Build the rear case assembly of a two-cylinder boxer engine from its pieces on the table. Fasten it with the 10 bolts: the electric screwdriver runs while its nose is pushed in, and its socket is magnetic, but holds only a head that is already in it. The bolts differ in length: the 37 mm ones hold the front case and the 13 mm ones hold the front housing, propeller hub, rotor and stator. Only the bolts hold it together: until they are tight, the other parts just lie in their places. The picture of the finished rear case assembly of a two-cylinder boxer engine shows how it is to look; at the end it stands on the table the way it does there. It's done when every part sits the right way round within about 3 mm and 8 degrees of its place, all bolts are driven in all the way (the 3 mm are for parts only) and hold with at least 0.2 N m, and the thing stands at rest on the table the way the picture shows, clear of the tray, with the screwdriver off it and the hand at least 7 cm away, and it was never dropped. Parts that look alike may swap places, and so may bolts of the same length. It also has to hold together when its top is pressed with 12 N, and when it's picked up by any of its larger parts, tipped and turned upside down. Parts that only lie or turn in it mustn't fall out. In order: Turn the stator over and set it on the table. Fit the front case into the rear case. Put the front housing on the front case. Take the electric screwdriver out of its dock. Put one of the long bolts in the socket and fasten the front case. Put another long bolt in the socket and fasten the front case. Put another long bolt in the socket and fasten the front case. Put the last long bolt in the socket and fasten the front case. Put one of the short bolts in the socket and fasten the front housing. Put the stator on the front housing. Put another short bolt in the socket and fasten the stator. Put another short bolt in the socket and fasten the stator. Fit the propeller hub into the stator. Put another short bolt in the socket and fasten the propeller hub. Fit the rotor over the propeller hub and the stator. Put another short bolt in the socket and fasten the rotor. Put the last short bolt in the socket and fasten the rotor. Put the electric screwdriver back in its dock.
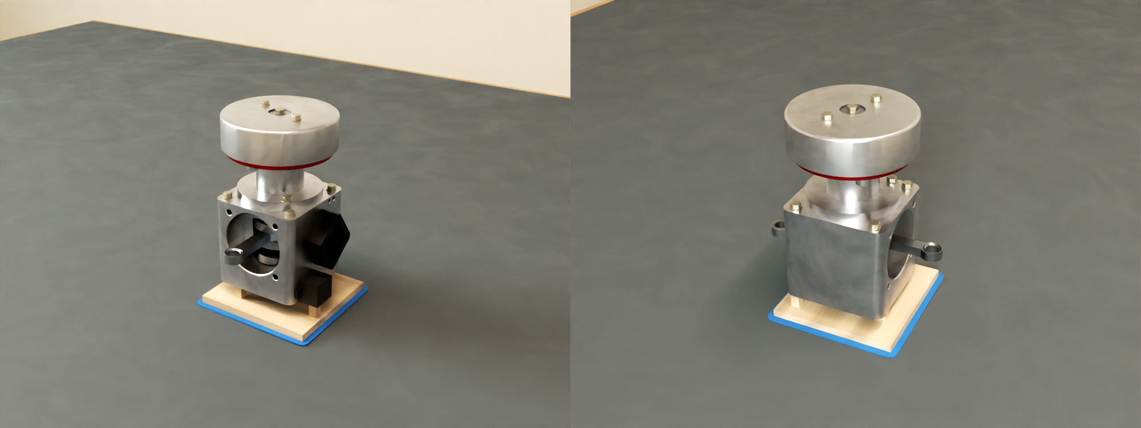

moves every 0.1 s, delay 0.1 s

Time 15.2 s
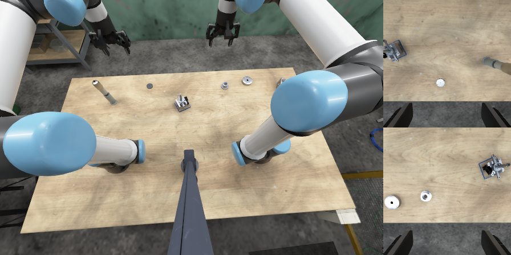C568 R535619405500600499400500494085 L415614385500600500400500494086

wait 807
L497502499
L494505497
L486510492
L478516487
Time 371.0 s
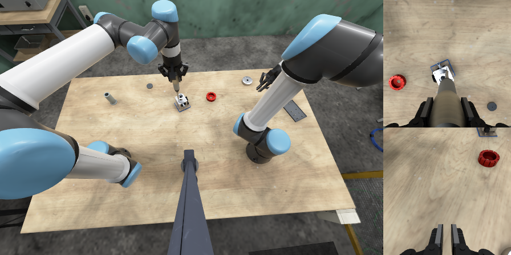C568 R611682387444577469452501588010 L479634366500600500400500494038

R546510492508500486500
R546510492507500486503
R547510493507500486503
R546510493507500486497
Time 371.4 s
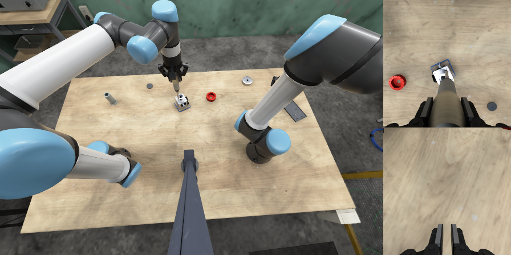C568 R631686383461589479454500589013 L479634366500600500400500494038

R547510493507500486500
R547510493507500486500
R545510493507500486500
R543510494507500486500
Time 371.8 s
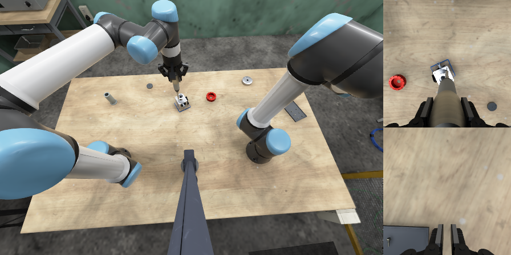C568 R652691380478597489454500589010 L479634366500600500400500494038

R540509494507500487500
R532507495506500489503
R521505497504500492500
R511503499
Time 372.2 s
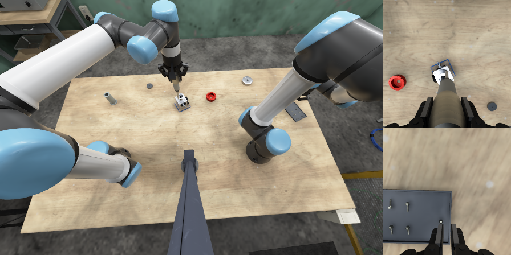C568 R669695378496600499455499589011 L479634366500600500400500494038

R505501500500499498496
hold
hold
hold
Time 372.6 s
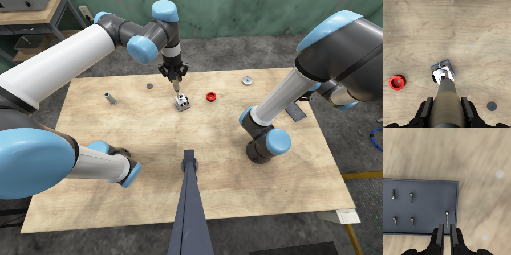C568 R672695377499600500454500589008 L479634366500600500400500494038

hold
hold
hold
hold
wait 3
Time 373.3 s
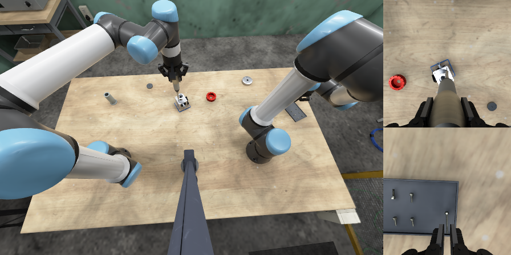C568 R672695377500600500454500589008 L479634366500600500400500494038

hold
hold
hold
hold
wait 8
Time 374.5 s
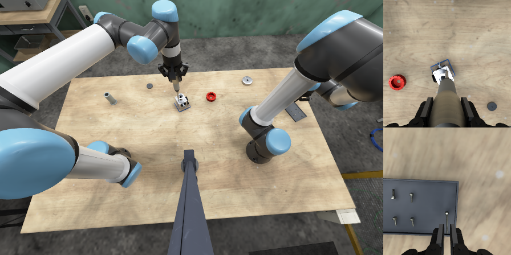C568 R672695377500600500454500589008 L479634366500600500400500494038

hold
hold
hold
hold
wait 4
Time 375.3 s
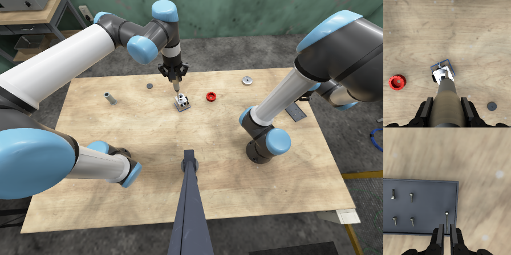C568 R672695377500600500454500589008 L479634366500600500400500494038

hold
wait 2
L500501500
L500503500
L500504500
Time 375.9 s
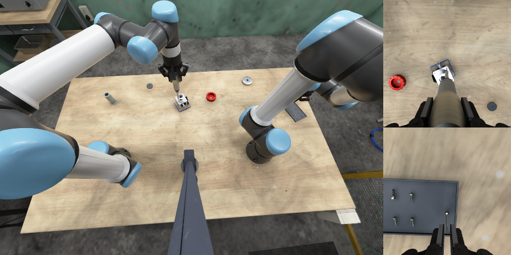C568 R672695377500600500454500589008 L479634366500600500400500494038

L500504500
L500503500
L500502500
L500502500
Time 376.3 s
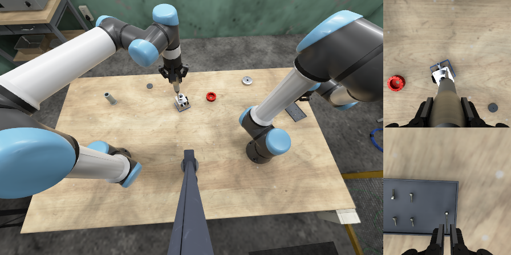C568 R672695377500600500454500589008 L479636366500600501400500494038

L500502500
L500503500
L500503500
L500504500
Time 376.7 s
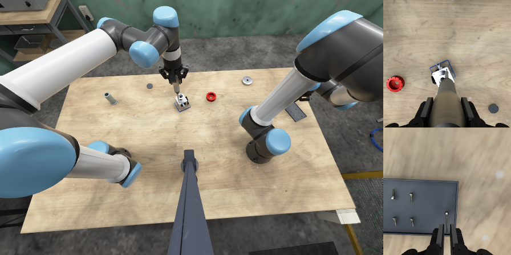C568 R672695377500600500454500589008 L479638366500600500400500494038

L500504500
L500504500
L500504500
L500505500
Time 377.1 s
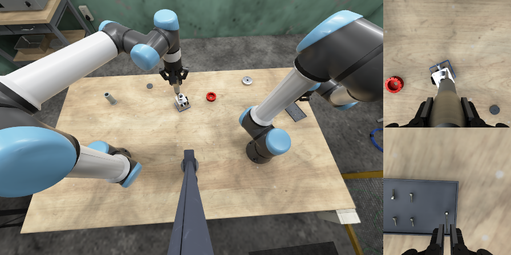C568 R672695377500600500454500589008 L479640366500600500400500494038

L500505500
L500504500
L500504500
L500504500
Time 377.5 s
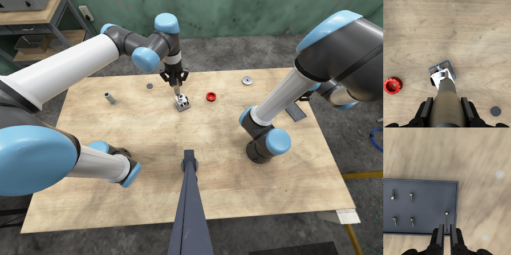C568 R672695377500600500454500589008 L479642366500600500400500494038

L500504500
L500504500
L500504500
L500502500
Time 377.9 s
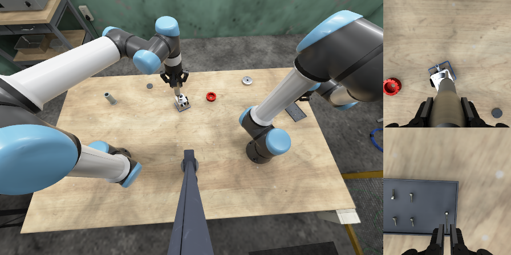C568 R672695377500600500454500589008 L479645366500600500400500494038

L500499500
hold
hold
hold
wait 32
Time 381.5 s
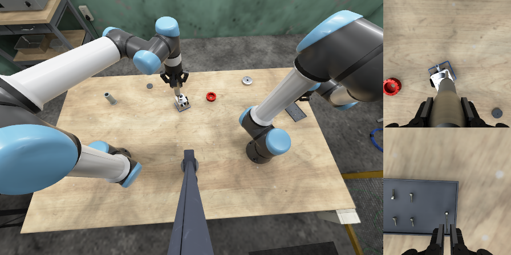C568 R672695377500600500454500589008 L479645366500600500400500494038

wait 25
R501505499500499500500 L500501500
R501510499 L500502500
R501512499500499500500 L500504500
R501510499 L500505499
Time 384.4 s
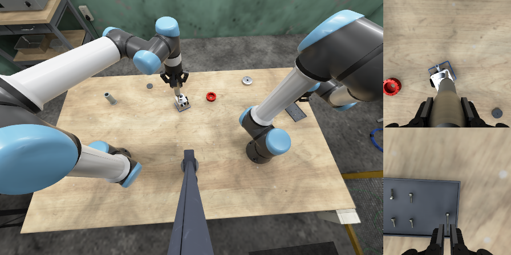C568 R672698377499600500453500588008 L479645366500600500400500494038

R500508499500499500500 L500506499
R500505500 L500506500
R500503500
R500503500
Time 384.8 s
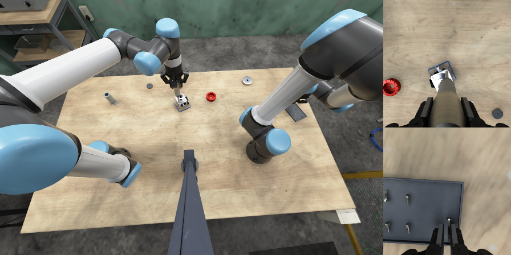C568 R673701377500600500452500588008 L480646366500600500400500494038

R500503500 L499505499
R500503500
R500502499
R501501498
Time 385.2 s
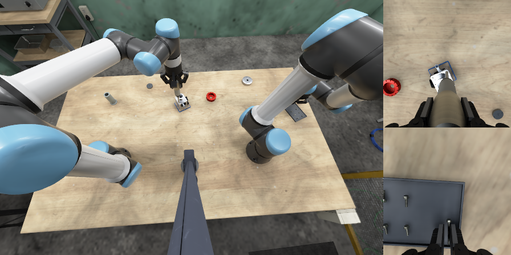C568 R673702377500600500452500588008 L479646366500600501400500494038

R501501498
hold
R500501500 L500505500
hold
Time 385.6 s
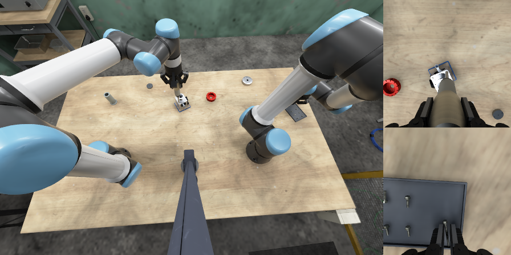C568 R673703376500600500452500588008 L479646366500600501400500494038

hold
hold
hold
hold
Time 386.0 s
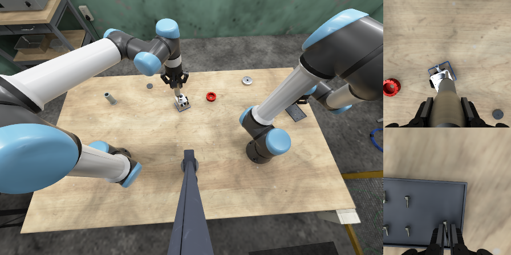C568 R673703376500600500452500588008 L479646366500600500400500494038

hold
hold
hold
hold
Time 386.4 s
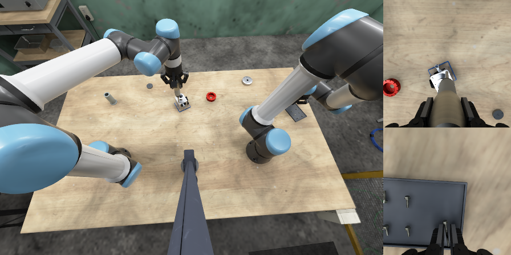C568 R673703376500600500452500588008 L479646366500600500400500494038

R500500500500500500495
R500500500500500500492
hold
hold
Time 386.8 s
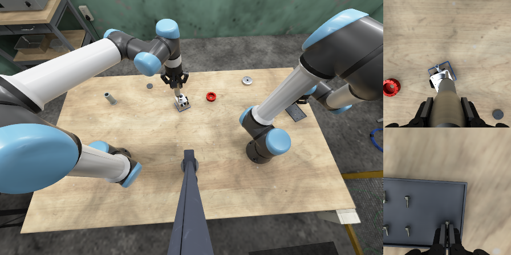C568 R673703376500600500452500588002 L479646366500600500400500494038

hold
hold
hold
hold
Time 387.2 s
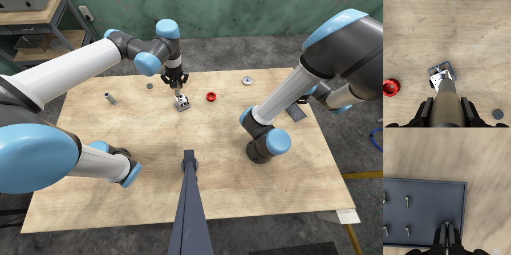C568 R673703376500600500452500588002 L479647366500600500400500494038

hold
hold
hold
hold
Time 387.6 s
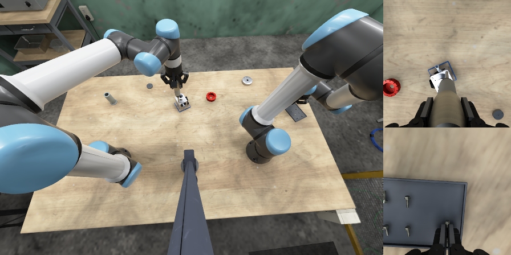C568 R673703376500600500452500588002 L479647366500600500400500494038

hold
hold
hold
hold
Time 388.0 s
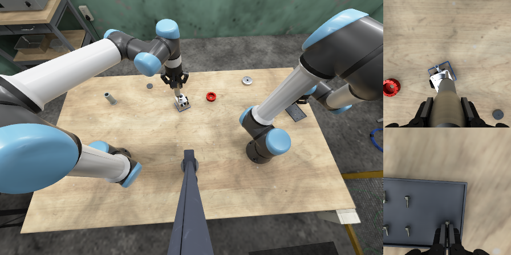C568 R673703376500600500452500588002 L479647366500600500400500494038

hold
hold
hold
R500497500 L500503499
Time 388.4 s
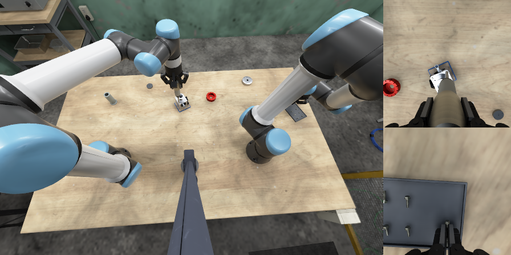C568 R673703376500600500452500588002 L479647366500600500400500494038

R499494500 L500504499
R493489501499500502500 L500504500
R485486502498500504500 L500504500
R474485503496500507500
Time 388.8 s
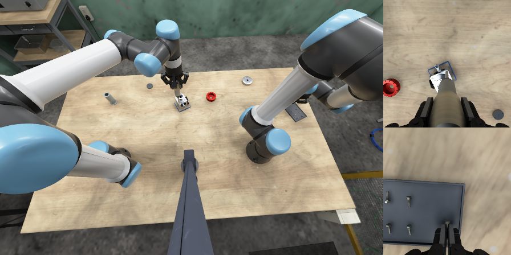C568 R671700376498600499452500588002 L479647366500600501400500494038

R465487504495500509500
R459488505494500510500
R456489505493499512500
R455490505493499513500 L499504500
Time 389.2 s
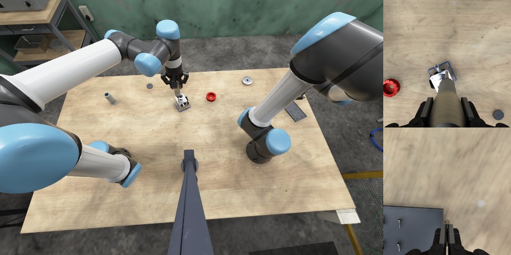C568 R657694378487599493452500588002 L480647366500600500400500494038

R454490506494500512500
R454490506493500512500
R453490506493500513500 L500504500
R453491505493500513500
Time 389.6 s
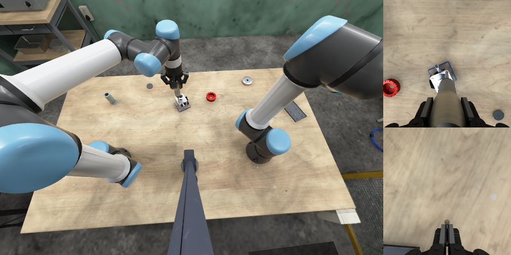C568 R637689381471594483451501587002 L479647366500600500400500494038

R455490505494500513500
R454490506493500513500
R455490506493500512500
R454490505493500513500
